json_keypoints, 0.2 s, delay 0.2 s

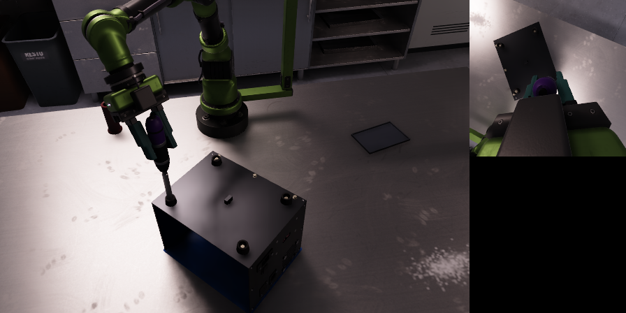R 478 -148 1099, 42 28 -86, 56 -83 0, 34. Camera 1039 -63 1587, -72 7 -69, 13 99 -4
{"arm": {"points": [428.6, -182.0, 1202.6, 463.1, -125.6, 1098.9, 493.7, -170.7, 1098.8]}}

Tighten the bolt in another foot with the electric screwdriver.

{"arm": {"points": [429.0, -181.4, 1198.0, 473.2, -139.0, 1094.4, 484.5, -155.5, 1094.3]}}
